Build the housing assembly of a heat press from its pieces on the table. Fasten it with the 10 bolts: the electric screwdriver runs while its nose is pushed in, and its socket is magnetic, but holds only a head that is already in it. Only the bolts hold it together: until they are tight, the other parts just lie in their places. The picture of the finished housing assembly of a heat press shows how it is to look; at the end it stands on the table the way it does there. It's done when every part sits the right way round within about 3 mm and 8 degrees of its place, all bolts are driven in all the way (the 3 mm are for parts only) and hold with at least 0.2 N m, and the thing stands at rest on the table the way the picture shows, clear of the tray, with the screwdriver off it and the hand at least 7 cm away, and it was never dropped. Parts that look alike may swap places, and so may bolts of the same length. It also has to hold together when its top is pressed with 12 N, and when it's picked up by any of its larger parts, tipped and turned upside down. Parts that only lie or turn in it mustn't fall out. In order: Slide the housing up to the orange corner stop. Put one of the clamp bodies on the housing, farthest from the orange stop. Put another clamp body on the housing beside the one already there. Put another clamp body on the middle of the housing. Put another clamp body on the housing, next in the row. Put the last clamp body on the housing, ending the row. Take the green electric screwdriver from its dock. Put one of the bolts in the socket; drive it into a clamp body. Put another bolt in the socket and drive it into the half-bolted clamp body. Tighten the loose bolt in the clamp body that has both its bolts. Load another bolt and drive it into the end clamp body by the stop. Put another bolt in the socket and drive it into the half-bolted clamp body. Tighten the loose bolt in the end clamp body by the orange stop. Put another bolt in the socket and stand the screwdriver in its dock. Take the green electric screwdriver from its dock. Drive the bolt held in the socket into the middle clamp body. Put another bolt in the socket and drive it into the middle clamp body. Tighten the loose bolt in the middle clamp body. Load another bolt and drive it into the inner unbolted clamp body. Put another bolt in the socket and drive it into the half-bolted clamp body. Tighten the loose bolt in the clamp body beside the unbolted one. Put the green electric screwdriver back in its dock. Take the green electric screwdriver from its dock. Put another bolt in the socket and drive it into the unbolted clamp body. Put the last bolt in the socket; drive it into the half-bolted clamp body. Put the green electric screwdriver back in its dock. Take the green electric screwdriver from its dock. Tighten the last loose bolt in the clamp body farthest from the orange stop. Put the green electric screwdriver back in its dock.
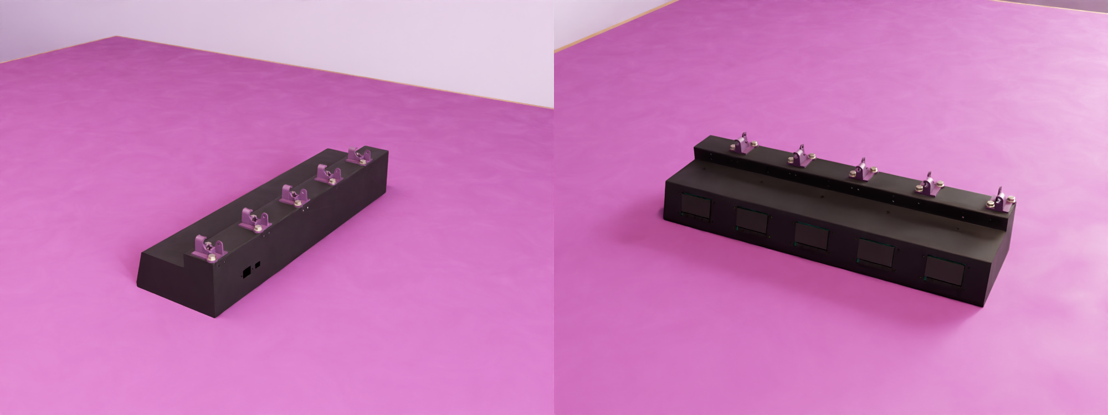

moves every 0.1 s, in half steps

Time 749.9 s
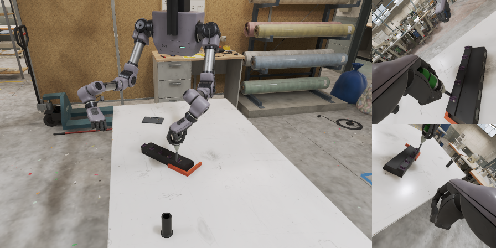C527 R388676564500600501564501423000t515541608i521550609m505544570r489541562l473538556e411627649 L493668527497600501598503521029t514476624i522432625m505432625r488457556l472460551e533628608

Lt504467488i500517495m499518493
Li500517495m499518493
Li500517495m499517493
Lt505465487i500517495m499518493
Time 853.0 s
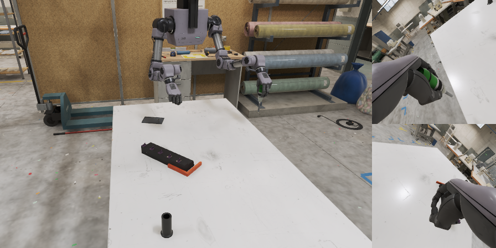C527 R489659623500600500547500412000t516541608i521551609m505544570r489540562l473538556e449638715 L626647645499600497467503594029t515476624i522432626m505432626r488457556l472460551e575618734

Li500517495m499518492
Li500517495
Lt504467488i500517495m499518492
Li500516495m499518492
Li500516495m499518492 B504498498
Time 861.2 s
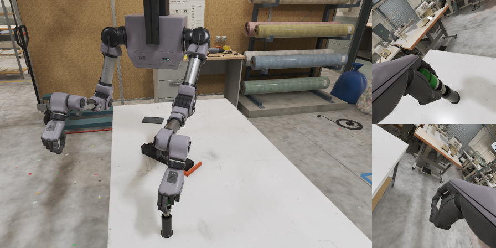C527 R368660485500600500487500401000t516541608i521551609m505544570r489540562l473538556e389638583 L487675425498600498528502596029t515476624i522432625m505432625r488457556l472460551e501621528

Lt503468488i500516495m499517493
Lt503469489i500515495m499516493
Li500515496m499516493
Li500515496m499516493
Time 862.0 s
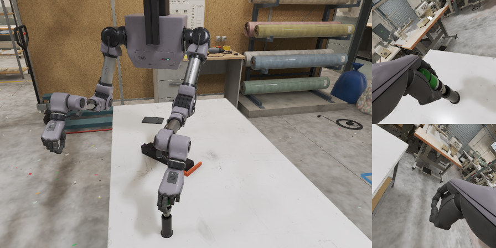C527 R368660485500600500487500401000t516541608i521551609m505544570r489540562l473538556e389638583 L487675425498600498528502596029t514476624i522432625m505432625r488457556l472460551e501621529

Lt504468489i500515496m499517493
Lt504467488i500515495m499517493
Lt504468489i500516496m499517493
Lt504469489i500515496m499516493
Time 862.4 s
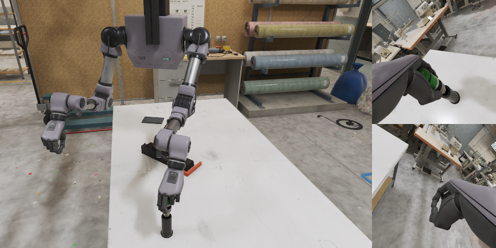C527 R368660485500600500487500401000t516541608i521551609m505544570r489540562l473538556e389638583 L487675425498600498528502596029t515476624i522432625m505432625r488457556l472460551e501621529

Li500515496m499516493
Lt504470490i500515496m499516494
Lt503470490i500515496m499516494
Lt503471490i500514496m499515494
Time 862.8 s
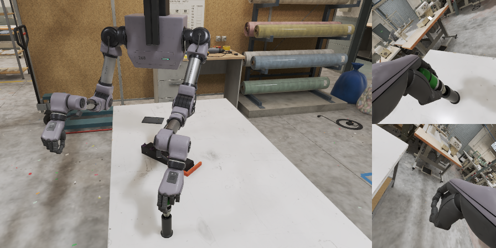C527 R368660485500600500487500401000t516541608i521551609m505544570r489540562l473538556e389638583 L487675425498600498528502596029t515476624i522432626m505432626r488457556l472460551e501621529

Li500514496m499515494
Lt503472491i500514496m499515494
L500500500t503469489i500516495m499517493
L500502500t504468489i500516495m499517493
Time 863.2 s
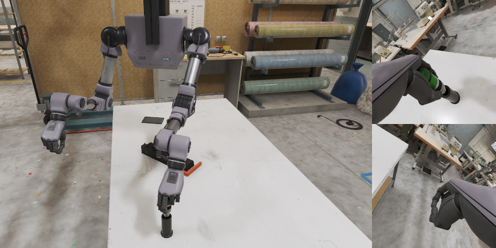C527 R368660485500600500487500401000t516541608i521551609m505544570r489540562l473538556e389638583 L487675425498600498528503596029t515476624i522432626m505432626r488457556l472460551e501621529

L499504499t504468488i500516495
L500504497t504467488i500516495m499517492
L501506499i500516495m499517492
L503506500i500516495
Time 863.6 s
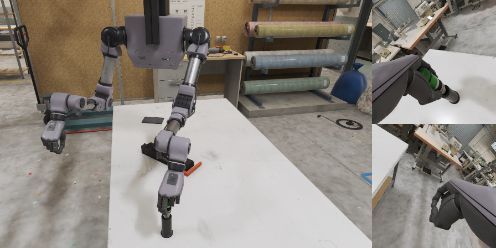C527 R368660485500600500487500401000t516541608i521551609m505544570r489540562l473538556e389638583 L487677425498600498528502596029t515476624i522432625m505432625r488457556l472460551e501621528

L500506500i500517495m499517493
L499504499t504466487i500517495m499518493
L499504499i500517495m499518493
L500504500i500517495
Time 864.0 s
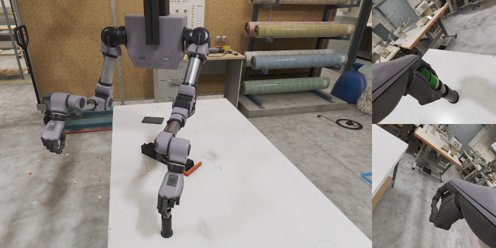C527 R368660485500600500487500401000t516541608i521551609m505544570r489540562l473538556e389638583 L487678425498600498528502596029t515476624i522432625m505432626r488457556l472460551e501621528

L500504500i500516495
L500506500t504467488i500516495m499517492
Li500516495
L500498500i500516495m499517493
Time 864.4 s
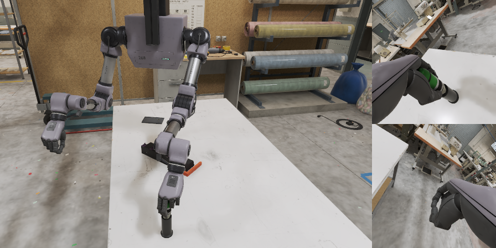C527 R368660485500600500487500401000t516541608i521551609m505544570r489540562l473538556e389638583 L487679425498600498528502596029t515476624i522432625m505432625r488457556l472460551e501621528

Li500516495m499517493
Li500516495m499517493
Li500516495m499517493
Li500516495m499517493
Li500516495m499517493
Li500516495m499517493
Li500516495m499517493
Lt503469490i499515496m500516494
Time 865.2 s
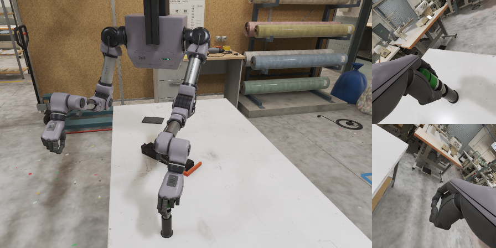C527 R368660485500600500487500401000t516541608i521551609m505544570r489540562l473538556e389638583 L487678425498600498528502596029t515476624i522432625m505432625r488457556l472460551e501621528

L501500499t501486497i500507499m499507498
Lt500501500i500499500m500501500
Lm500499500
hold
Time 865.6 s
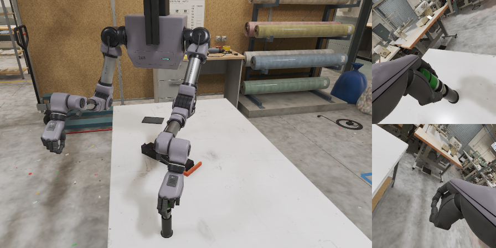C527 R368660485500600500487500401000t516541608i521551609m505544570r489540562l473538556e389638583 L487678425498600498528503596033t515479625i522431626m505431626r488457556l472460551e501621528

Lt500499500i500499500m500499500
Lt500501500i500498500m500498500
Lt500504500i501494500m500494500r500501502l500501501
Lt500508499i501492499m500492499r500501505l500501504
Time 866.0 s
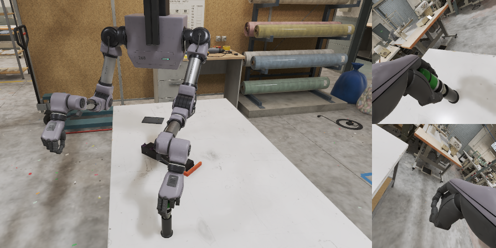C527 R368660485500600500487500401000t516541608i521551609m505544570r489540562l473538556e389638583 L487678425498600498528503596039t515481625i523426626m505427626r488458557l472460551e501621528

Lt500509500i501490500m500490500r500503506l501503505
Lt500509500i501490500m500490500r500502506l501502506
Lt500506500m500492500r500501505l500501505
hold
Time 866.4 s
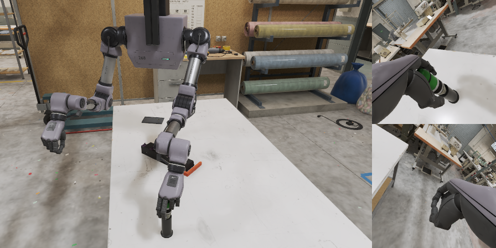C527 R368660485500600500487500401000t516541608i521551609m505544570r489540562l473538556e389638583 L487679425498600498528503596060t515491624i524416625m505415626r489460564l473463558e501621528

Lr500500502
Ll500500501
L499496501r500500501
L499490501
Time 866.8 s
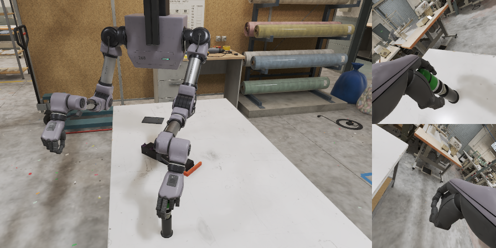C527 R368660485500600500487500401000t516541608i521551609m505544570r489540562l473538556e389638583 L487678425498600498528503596062t515492624i524415625m505414625r489460566l473463559e501621528

L499478501
L500466500
L500450500
L500436500
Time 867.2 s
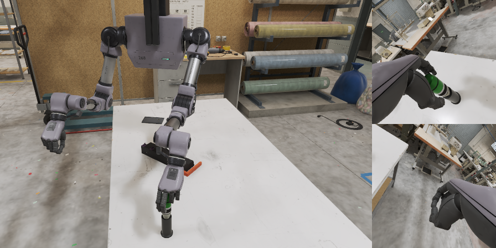C527 R368660485500600500487500401000t516541608i521551609m505544570r489540562l473538556e389638583 L487669425498600498528503596062t515492624i524415625m505414625r489460566l473463559e500621529

L497424500
L496422499
L497428497
L501434496
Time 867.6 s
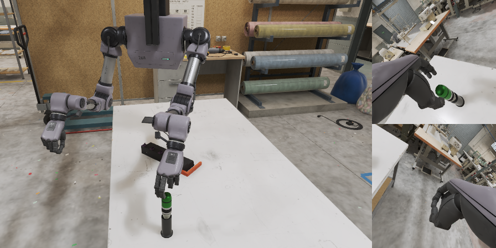C527 R368660485500600500487500401000t516541608i521551609m505544570r489540562l473538556e389638583 L486653425498600498528503596062t515492624i524415625m505414625r489460566l473463559e499620528

L503452497
L501468499
L500484500
hold
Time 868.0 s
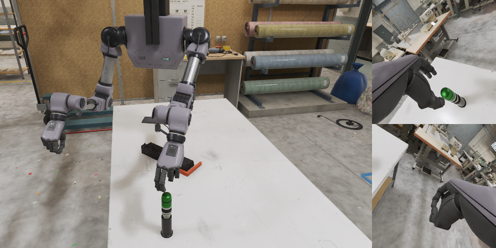C527 R368660485500600500487500401000t516541608i521551609m505544570r489540562l473538556e389638583 L486647425498600498528503596062t515492624i524415625m505414625r489460566l473463559e498618526

hold
hold
hold
hold
hold
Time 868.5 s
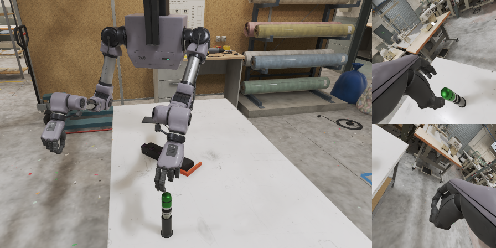C527 R368660485500600500487500401000t516541608i521551609m505544570r489540562l473538556e389638583 L486647425498600498528503596062t515492624i524415625m505414625r489460566l473463559e498618526

hold
L501500501
L507502504501500499500
L516504506504500498500
L526506510506500497500
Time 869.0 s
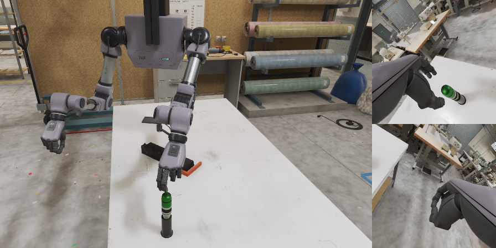C527 R368660485500600500487500401000t516541608i521551609m505544570r489540562l473538556e389638583 L489648426499600500528500596062t515492624i524415625m505414625r489460566l473463559e499619526

L532508510507502495500
L527510508507502495500
L519508506506500497500
L509504502
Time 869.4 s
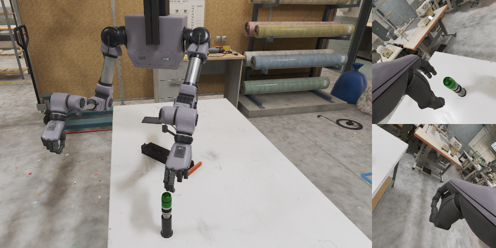C527 R368660485500600500487500401000t516541608i521551609m505544570r489540562l473538556e389638583 L494649427501600504529496596062t515492624i524415625m505414625r489460566l473463559e502619526

hold
L500500500
hold
hold
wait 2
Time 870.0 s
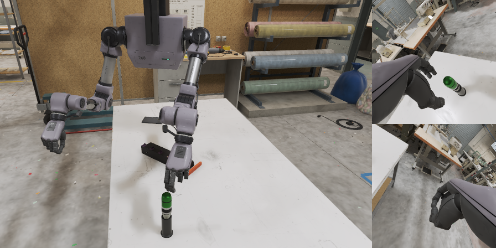C527 R368660485500600500487500401000t516541608i521551609m505544570r489540562l473538556e389638583 L494649427501600504529496596062t515492624i524415625m505414625r489460566l473463559e503619526

hold
hold
hold
hold
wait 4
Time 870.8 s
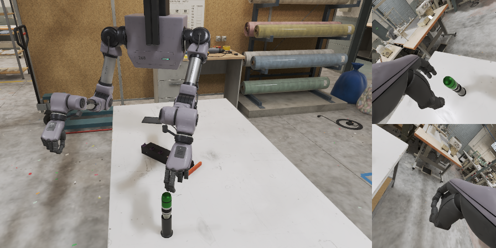C527 R368660485500600500487500401000t516541608i521551609m505544570r489540562l473538556e389638583 L494649427501600504529496596062t515492624i524415625m505414625r489460566l473463559e503619526

hold
hold
hold
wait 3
L497504500
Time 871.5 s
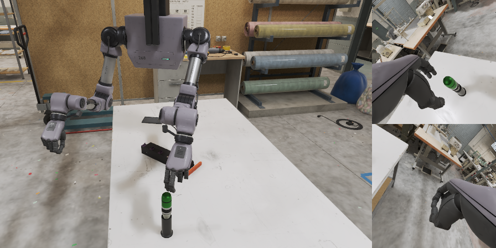C527 R368660485500600500487500401000t516541608i521551609m505544570r489540562l473538556e389638583 L494649427501600504529496596062t515492624i524415625m505414625r489460566l473463559e503619526

L489512498
L478524494501502501500
L471538490
L471552490
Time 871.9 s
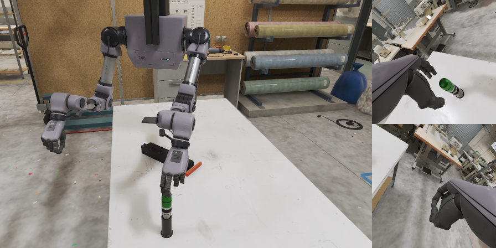C527 R368660485500600500487500401000t516541608i521551609m505544570r489540562l473538556e389638583 L490655426501600505530495595062t515492624i524415625m505414625r489460566l473463559e501619525

L477558493
L486560495
L493562499
L499560501
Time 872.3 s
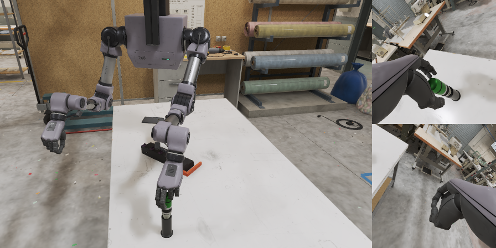C527 R368660485500600500487500401000t516541608i521551609m505544570r489540562l473538556e389638583 L487668425501600505530495595062t515492624i524415625m505414625r489460566l473463559e500618525

L503556500
L503546500
L501532499
L500518500
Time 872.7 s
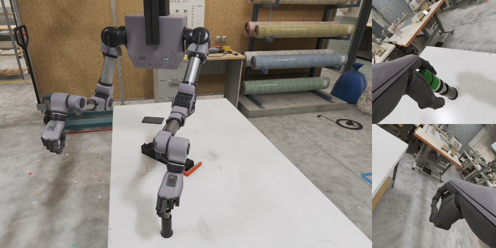C527 R368660485500600500487500401000t516541608i521551609m505544570r489540562l473538556e389638583 L487678425501600505530495595062t515492624i524415625m505414625r489460566l473463559e500618525

hold
L500502500
L500500500501500501500
hold
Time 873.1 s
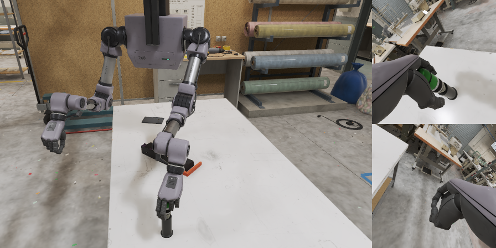C527 R368660485500600500487500401000t516541608i521551609m505544570r489540562l473538556e389638583 L487679425500600505530495595062t515492624i524415625m505414625r489460566l473463559e501618525

hold
hold
hold
hold
L500502500
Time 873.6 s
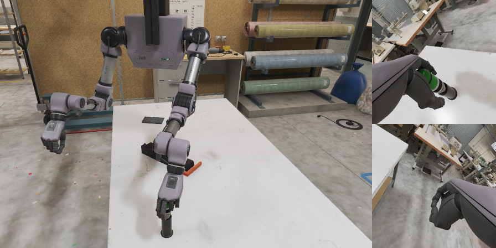C527 R368660485500600500487500401000t516541608i521551609m505544570r489540562l473538556e389638583 L487679425500600506530495595062t515492624i524415625m505414625r489460566l473463559e501618525

L499504499
L499504499
L499504499
L500506500
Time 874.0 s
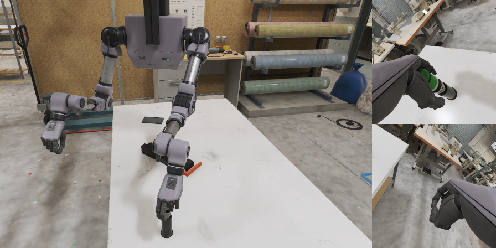C527 R368660485500600500487500401000t516541608i521551609m505544570r489540562l473538556e389638583 L487680425500600506530495595062t515492624i524415625m505414625r489460566l473463559e501617524

L500506500
L500506500
L500504500
L500504500
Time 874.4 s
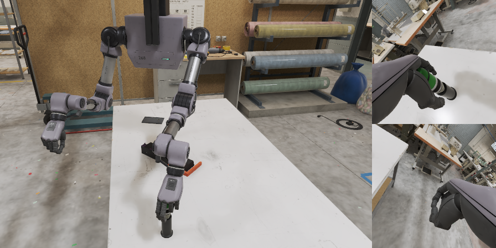C527 R368660485500600500487500401000t516541608i521551609m505544570r489540562l473538556e389638583 L487681425500600506530495595062t515492624i524415625m505414625r489460566l473463559e501617524

L500506500
L500506500
L500508500
L499500501
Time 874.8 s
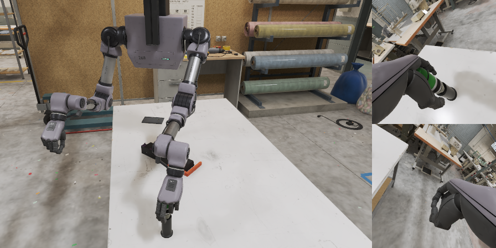C527 R368660485500600500487500401000t516541608i521551609m505544570r489540562l473538556e389638583 L486681425500600505530495595062t515492624i524415625m505414625r489460566l473463559e501617524

L500498503
hold
hold
hold
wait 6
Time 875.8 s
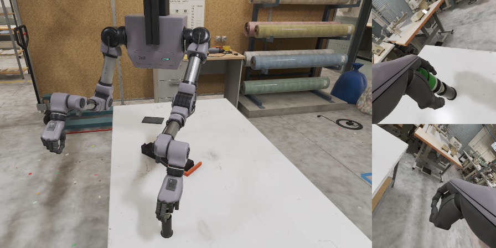C527 R368660485500600500487500401000t516541608i521551609m505544570r489540562l473538556e389638583 L487681425500600506530495595062t515492624i524415625m505414625r489460566l473463559e501617524

hold
hold
hold
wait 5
L500500503
